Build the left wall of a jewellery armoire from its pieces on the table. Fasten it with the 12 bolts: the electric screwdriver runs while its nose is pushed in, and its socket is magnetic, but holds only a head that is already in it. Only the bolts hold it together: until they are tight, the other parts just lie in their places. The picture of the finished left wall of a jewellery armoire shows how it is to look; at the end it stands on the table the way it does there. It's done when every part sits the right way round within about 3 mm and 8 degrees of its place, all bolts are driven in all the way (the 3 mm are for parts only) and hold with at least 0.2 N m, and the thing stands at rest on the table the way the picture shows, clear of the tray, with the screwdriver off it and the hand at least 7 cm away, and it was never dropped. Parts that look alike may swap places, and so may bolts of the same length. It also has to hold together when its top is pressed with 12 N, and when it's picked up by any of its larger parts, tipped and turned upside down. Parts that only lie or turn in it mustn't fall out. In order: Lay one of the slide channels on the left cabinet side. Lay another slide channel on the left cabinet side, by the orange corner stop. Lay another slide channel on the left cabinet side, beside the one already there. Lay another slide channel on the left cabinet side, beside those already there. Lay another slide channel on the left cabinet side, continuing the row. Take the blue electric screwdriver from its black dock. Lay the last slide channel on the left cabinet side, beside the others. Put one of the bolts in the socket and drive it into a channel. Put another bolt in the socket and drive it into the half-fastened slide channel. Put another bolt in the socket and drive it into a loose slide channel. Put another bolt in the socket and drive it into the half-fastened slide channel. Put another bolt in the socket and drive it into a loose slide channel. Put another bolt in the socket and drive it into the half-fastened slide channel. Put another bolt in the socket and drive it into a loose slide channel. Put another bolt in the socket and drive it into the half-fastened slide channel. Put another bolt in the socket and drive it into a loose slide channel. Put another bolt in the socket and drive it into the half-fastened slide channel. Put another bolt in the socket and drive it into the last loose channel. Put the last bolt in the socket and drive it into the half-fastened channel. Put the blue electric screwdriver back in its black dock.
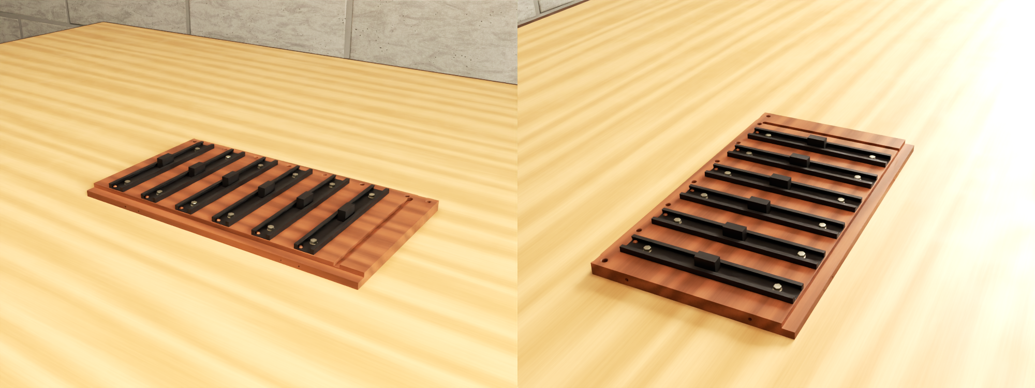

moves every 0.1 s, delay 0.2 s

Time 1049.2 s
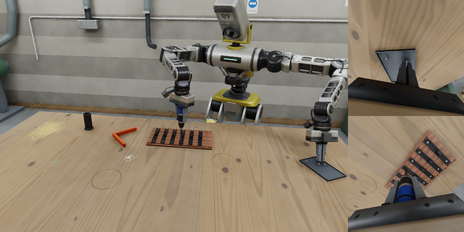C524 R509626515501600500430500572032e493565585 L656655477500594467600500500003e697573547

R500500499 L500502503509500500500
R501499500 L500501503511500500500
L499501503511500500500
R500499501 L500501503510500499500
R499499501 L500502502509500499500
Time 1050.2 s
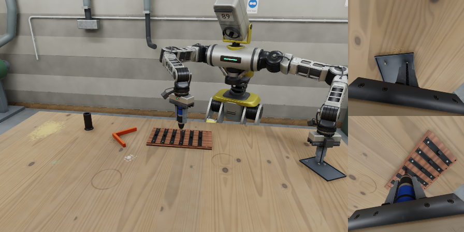C524 R509627515501600500430500572032e493566585 L656657480500600495600500499003e692580541

R501499502 L500501501500500500497
R499499501
R498499500
R498500498
R499500498
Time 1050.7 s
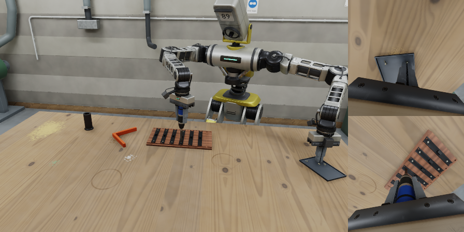C524 R509627515501600500430501572032e493566585 L656657480500600494600500499002e692580541

R501500499
R501501501
hold
hold
hold
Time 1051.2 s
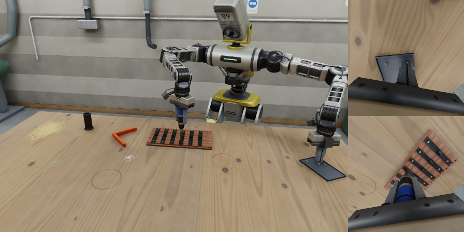C524 R509628515501600500430500572032e493566585 L656657480500600495600500499002e692580541

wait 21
L501499500
L500496500
R500501500 L494491501501499501500
R500502500 L486486505503497502500
R500503500 L474487509507495504500
